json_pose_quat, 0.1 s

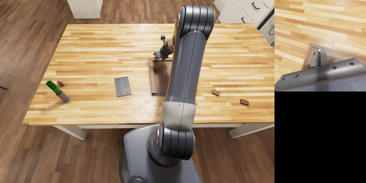R 647 -149 816, 49 16 -85, 34 -94 2, 6. Base. Camera 8 138 1481, 50 -11 -86, -22 -98 0
{"arm": {"position": [0.647, -0.149, 0.816], "rotation": [0.035, -0.948, -0.167, -0.267], "gripper": 0.006}, "base": [0.000, 0.000, 0.000]}

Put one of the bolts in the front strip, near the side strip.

{"arm": {"position": [0.647, -0.148, 0.814], "gripper": 0.000}}
